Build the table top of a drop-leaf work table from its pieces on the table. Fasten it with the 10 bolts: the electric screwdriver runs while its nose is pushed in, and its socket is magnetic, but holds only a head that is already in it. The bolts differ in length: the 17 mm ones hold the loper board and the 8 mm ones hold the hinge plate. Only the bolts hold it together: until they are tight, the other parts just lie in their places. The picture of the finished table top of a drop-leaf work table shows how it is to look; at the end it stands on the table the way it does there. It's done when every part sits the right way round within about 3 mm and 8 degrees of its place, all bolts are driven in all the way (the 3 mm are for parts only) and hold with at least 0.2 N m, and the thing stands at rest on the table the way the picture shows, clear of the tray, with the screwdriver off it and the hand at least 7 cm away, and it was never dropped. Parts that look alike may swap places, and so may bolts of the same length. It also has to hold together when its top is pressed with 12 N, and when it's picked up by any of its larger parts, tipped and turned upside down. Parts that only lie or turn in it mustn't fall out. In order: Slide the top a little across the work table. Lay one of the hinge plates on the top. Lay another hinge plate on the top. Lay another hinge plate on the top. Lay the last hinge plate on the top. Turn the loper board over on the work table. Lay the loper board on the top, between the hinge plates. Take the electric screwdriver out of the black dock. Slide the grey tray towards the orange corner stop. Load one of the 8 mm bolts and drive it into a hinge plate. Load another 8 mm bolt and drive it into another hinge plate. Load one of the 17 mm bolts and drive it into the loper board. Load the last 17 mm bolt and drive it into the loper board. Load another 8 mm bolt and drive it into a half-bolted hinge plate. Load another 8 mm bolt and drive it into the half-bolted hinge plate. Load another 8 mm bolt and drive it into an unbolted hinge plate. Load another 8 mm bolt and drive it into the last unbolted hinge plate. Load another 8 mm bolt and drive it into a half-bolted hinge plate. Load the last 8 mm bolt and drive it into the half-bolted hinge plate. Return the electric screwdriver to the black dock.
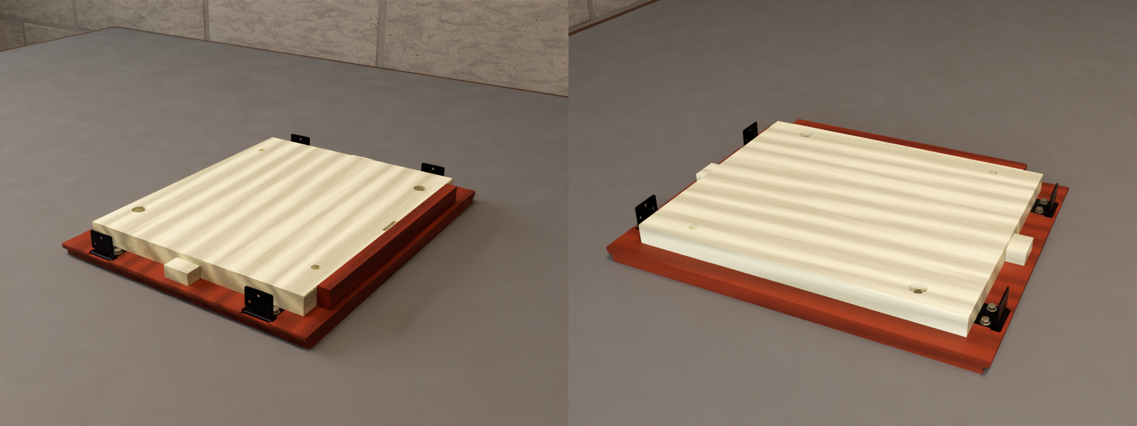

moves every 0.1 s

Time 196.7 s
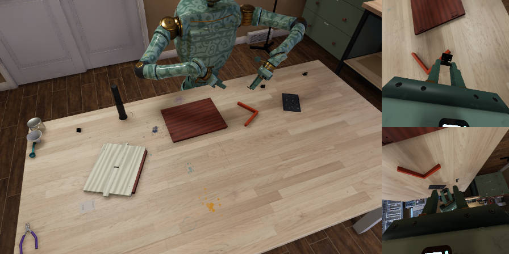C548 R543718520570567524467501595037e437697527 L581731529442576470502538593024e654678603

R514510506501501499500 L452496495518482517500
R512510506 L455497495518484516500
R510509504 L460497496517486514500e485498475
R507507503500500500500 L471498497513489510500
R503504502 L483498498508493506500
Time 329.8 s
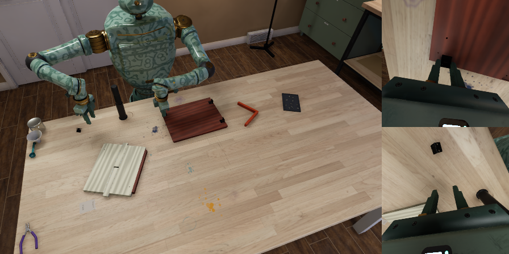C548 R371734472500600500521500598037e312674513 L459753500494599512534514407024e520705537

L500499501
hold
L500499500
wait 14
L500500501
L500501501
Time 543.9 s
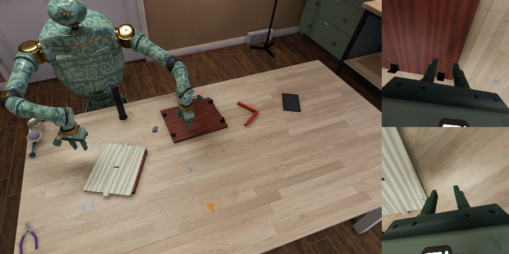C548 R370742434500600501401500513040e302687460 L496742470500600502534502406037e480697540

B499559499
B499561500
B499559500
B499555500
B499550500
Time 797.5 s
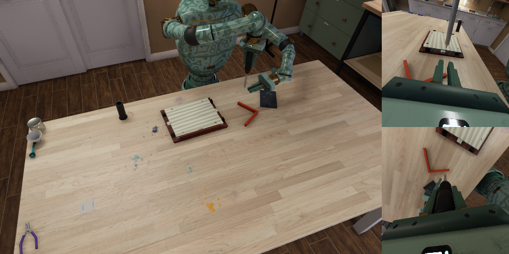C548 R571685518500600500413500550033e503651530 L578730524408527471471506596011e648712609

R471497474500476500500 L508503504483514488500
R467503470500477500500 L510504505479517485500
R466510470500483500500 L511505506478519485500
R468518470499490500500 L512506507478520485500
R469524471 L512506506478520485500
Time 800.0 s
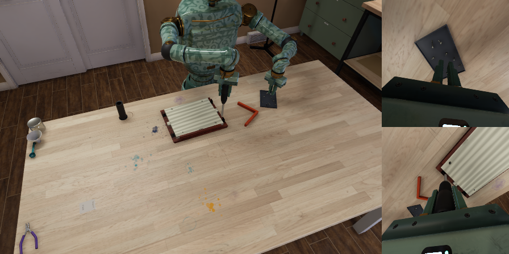C548 R541710489500600500402500521033e475665519 L616746533499600500566501425011e647704598

hold
L500499501
hold
hold
hold
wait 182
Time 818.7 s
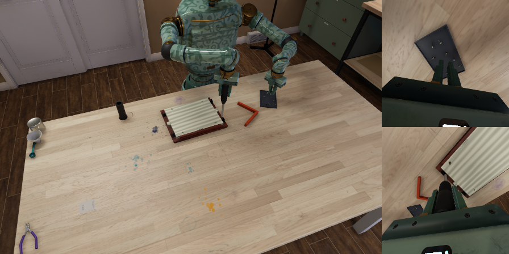C548 R541710489500600500402500521033e475665520 L616746533499600500566501425011e647703598

hold
hold
hold
hold
hold
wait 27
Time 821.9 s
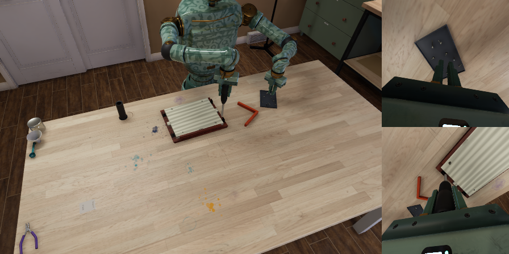C548 R541710489500600500402500521033e475665520 L616746533499600500566501425011e647703598

R500499501 L499500501500500500503
R500501501 L500503501
R499504501 L500508501500501500495
R499508502 L500513501
R499510502 L499517501500501500500
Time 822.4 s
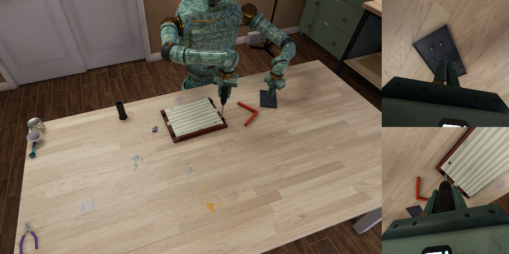C548 R541713490500600500402500521033e474666519 L616751533499600500565501424008e646706599

R500509502 L500516501
R500507501 L500513501
R500504501 L500508501
R499502501 L500506501
L500503500
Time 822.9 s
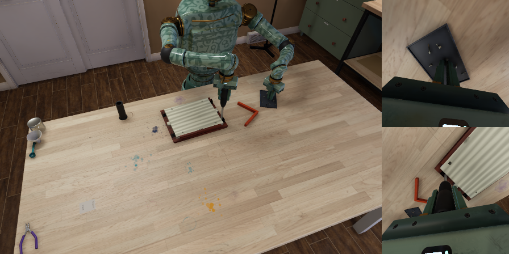C548 R540716490500600500402500521033e474669519 L616756534499600500565501424008e645709600

R500500501
L499500501
hold
hold
L500499500500500500503
R500499500 L500499500500500500503
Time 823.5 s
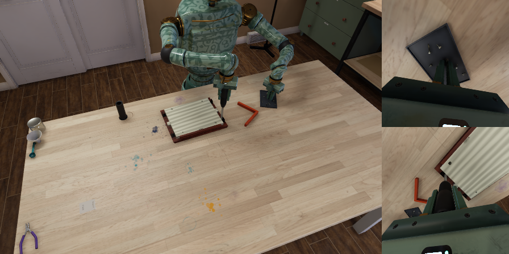C548 R541717490500600500402500521033e474669519 L616757533499600500565501424008e645710600

L500499501500500500503
R500499501 L501499502500500500497
R500499502500500500500
L502500502
R499499501 L502500502
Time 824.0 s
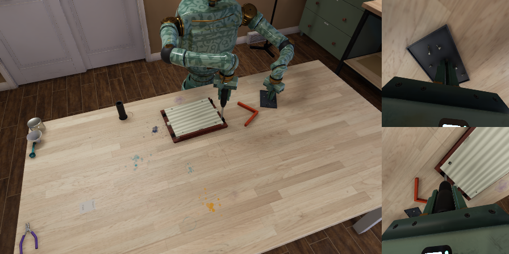C548 R541717490500600500402500521033e474669519 L617757534499600500565501424005e645709600

R499500500 L500501501
R500501500 L499501500
L499501500
R500502500
hold
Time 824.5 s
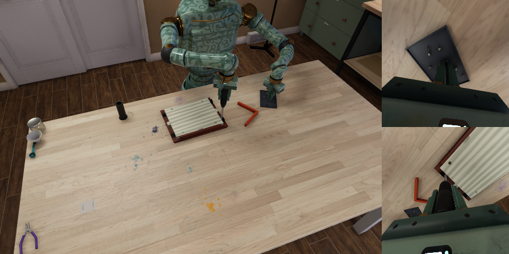C548 R541717490500600500402500521033e474669519 L617757534499600500565501424005e645710600

L500500500500500500495
hold
hold
hold
hold
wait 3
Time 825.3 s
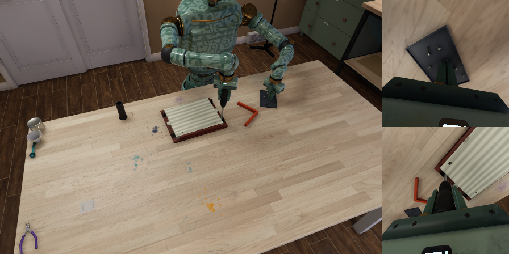C548 R541717490500600500402500521033e474669519 L617757534499600500565501424002e645710600

hold
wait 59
L500498500
R500499500 L500495501
R500497499 L498491500500499501500
R500499500 L496486500501495503500
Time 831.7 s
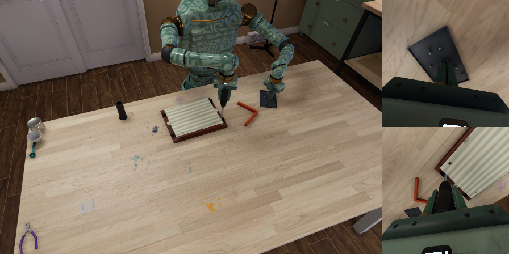C548 R541717490500600500402500521033e474669519 L616755534498600500565501424002e645709600

R500499500 L492484499502489507500e501495496
L487487498503481512500
R500498500 L482491496504476515500
L481492495505473517500
R500499501 L480492495507472517500
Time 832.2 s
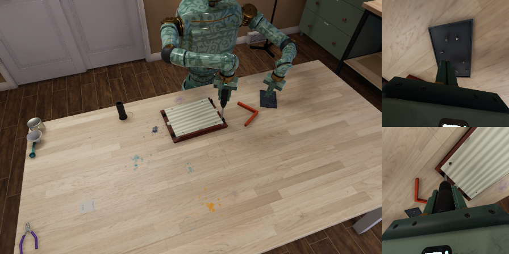C548 R541717489500600500402500521033e474669519 L609749532476597502585522452002e646707599

R500499502 L481492496509472517500
R500499502 L480492496510472517500
R499499502 L481492496511473517500
L482492496513473517500
R498498500 L482491496514474517500
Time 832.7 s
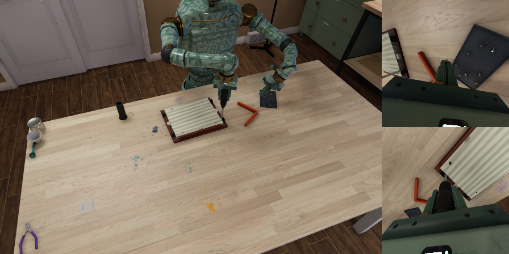C548 R541717490500600500402500521033e474669519 L599745530447585500584553506002e646707599

L482491496514475516500
R499498500 L482491495516475516500
R500499500 L483491495517475517500
L482491495518476517500e498509505
R501500501 L483490495519477517500
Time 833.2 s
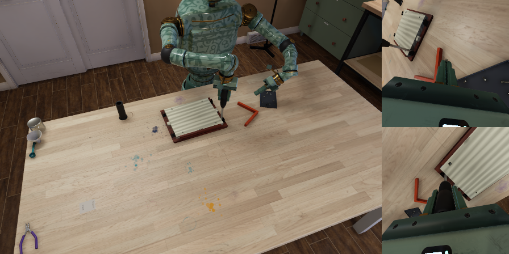C548 R540717489500600500402500521033e474669519 L589741528425566493551564558002e646709601

R500500502 L483490495519478517500
L483491495520478517500
R500499501 L484491495521479517500
L484491495521481517500
L484490494522481518500
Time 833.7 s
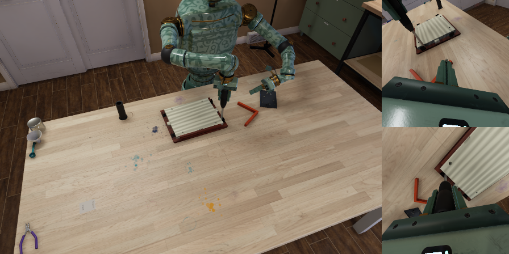C548 R541718490500600500402500521033e474669519 L580736524412544482503543590002e645713604

L484491494522482518500
L486491495521483518500
L488492496519485516500
L491494497514489511500
L494496498508494507500
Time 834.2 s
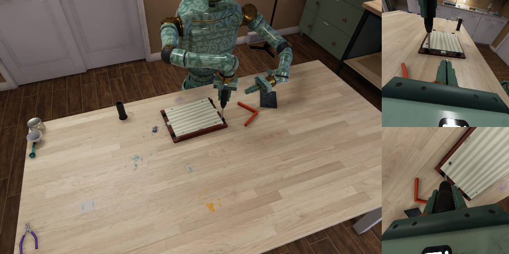C548 R541717490500600500402500521033e474669519 L573732521409527469469504595002e645716607

L498498499504497503500
L500499500501499501500
hold
hold
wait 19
R499499501
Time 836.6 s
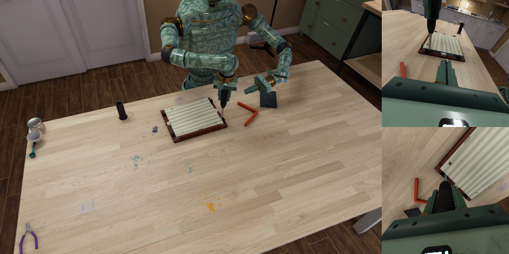C548 R541718490500600500402500521033e474669519 L573731521409525468467500594002e644717607

R499502501
R500504500
R500505500
hold
R500503501
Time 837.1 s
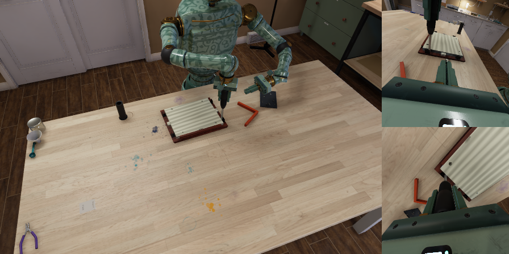C548 R541718490500600500402500521033e474670519 L573731521409525468467500594002e644717607

hold
R499503501
R499504501
hold
R499503500
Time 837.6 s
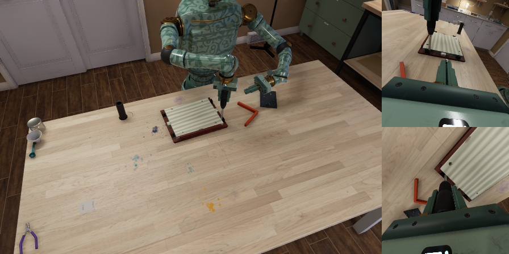C548 R541719490500600500402500521033e474670519 L572731521409525468467500594002e644717607

hold
R500503501
hold
hold
hold
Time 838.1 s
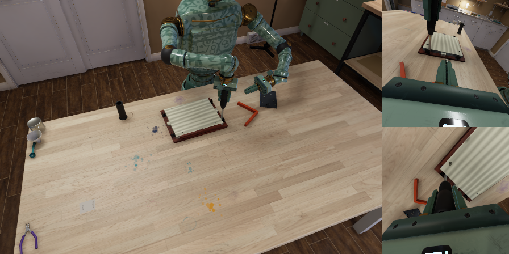C548 R541719490500600500402500521033e474670519 L573731521409525468467500594002e644717607

hold
Re499496500
hold
R500504500
hold
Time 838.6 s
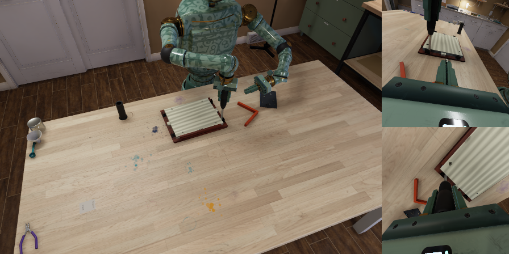C548 R541719490500600500402500521033e474669519 L572731521409525468467500594002e645717607

hold
R499503501
hold
hold
hold
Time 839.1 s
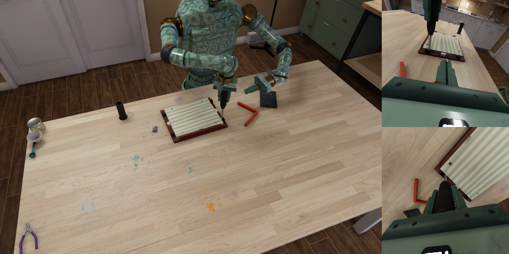C548 R541719490500600500402500521033e474669519 L573731521409525468467500594002e645717607

R500504501
hold
hold
hold
hold
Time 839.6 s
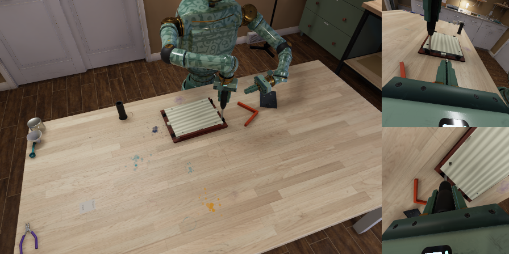C548 R541719490500600500402500521033e474669519 L573731521409525468467500594002e645717607

hold
hold
hold
hold
hold
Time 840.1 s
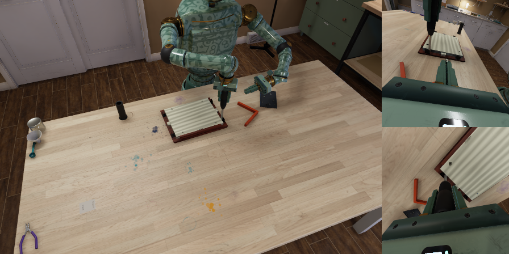C548 R541719490500600500402500521033e474669519 L572731521409525468467500594002e645717607

hold
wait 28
R500502500
R500500500
R500494501
R499488501
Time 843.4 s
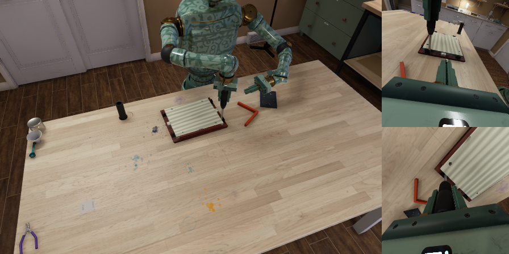C548 R541718490500600500402500521033e474668519 L573731521409525468467500594002e645717607

R499481501
R500475501
R500478501
R500485500
R500492500
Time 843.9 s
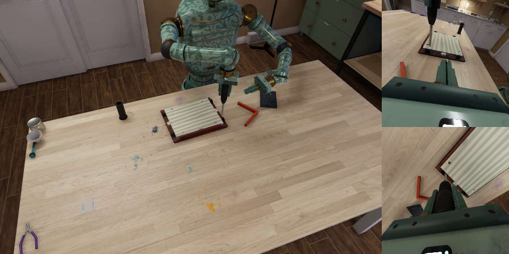C548 R541709490500600500402500521033e475663520 L573731521409525468467500594002e645717607

hold
hold
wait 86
R500498501
R502494503
R505489506500501500500
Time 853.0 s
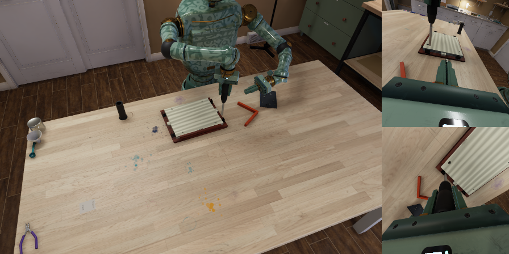C548 R541708490500600500402500521033e475662520 L573731521409525468467500594002e645717607

R512481512500503500500
R518473518500505500500
R521469521500505500500
R522467523500506500500
R523466523500506500500
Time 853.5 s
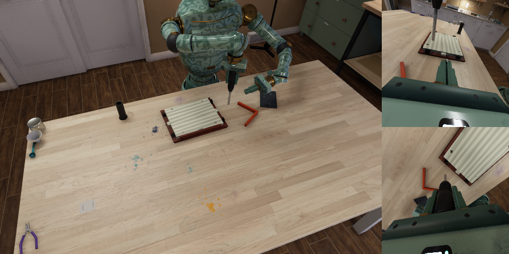C548 R550695499500600500404500529033e483654523 L573731521409525468467500594002e645717607

R524466523500506500500
R524469523500506499500
R525473524500506499500
R527482526500505500500
R529491527500505500500
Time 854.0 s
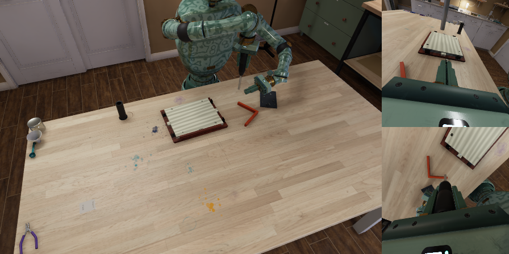C548 R564681511500600501408500539033e496645529 L572731521409525468467500594002e645717607

R527500526500504500500
R521505521500503500500
R512506513500502499500
R506504507
R501502502
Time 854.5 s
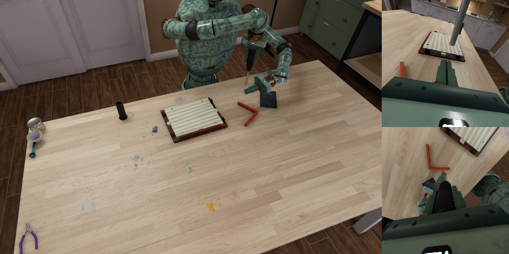C548 R573683520501600501410500544033e504647532 L573731521409525468467500594002e645717607

hold
hold
hold
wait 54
R500502501
R500506501
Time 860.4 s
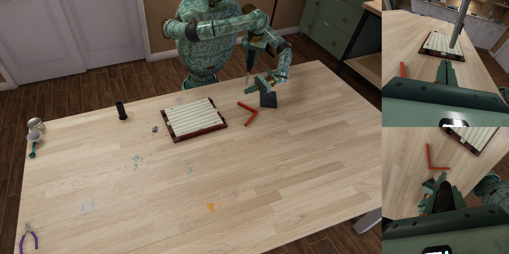C548 R574684520501600501410501544033e504647532 L573731521409525468467500594002e645717607

R500510500
R500513500
R499513500
R499509501
R500505501
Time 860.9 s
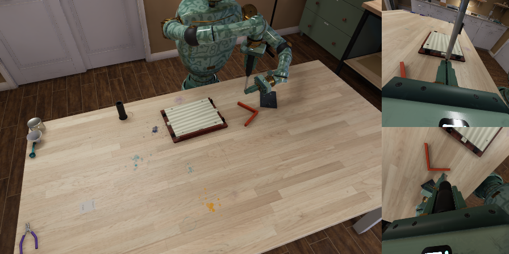C548 R573691520501600501410501544033e503651530 L573731521409525468467500594002e645717607

R500502501
R500501501
R500501501
R500501500
hold
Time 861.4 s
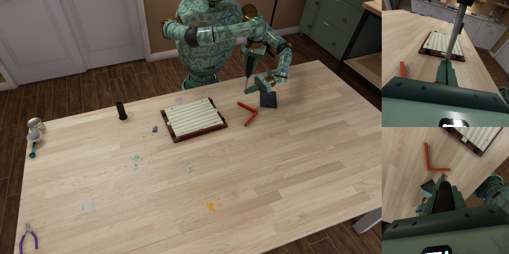C548 R574692520501600501410500544033e503652530 L573731521409525468467500594002e645717607

R500499501
R500498502 L499499501
R499498502499496500500
R498498501500493499500
R499499500500502499500
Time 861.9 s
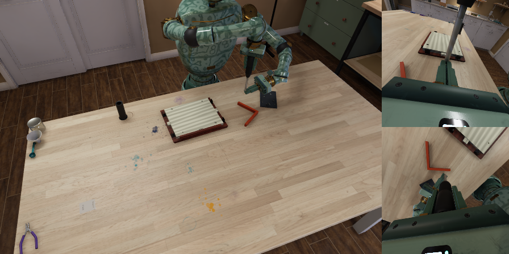C548 R573692520501600501408501539033e503652529 L573731521409525468467500594002e645717607

R500499500500513500500
R501499501500509500500
R500499501500497500500
R500498500500494500500
hold
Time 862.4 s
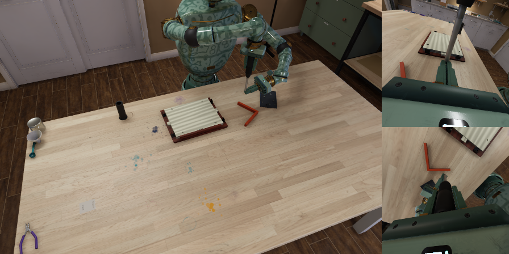C548 R574692520500600501410500544033e503652530 L572731521409525468467500594002e645717607

R500498501
hold
hold
hold
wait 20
L500500501500500500514
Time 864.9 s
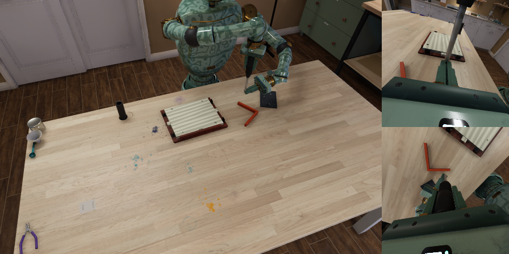C548 R574692520500600501410500544033e503652530 L573731521409525468467500594004e645717607

L500500501500500500509
hold
R499498501
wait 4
L499499500
hold
hold
L500499501
hold
hold
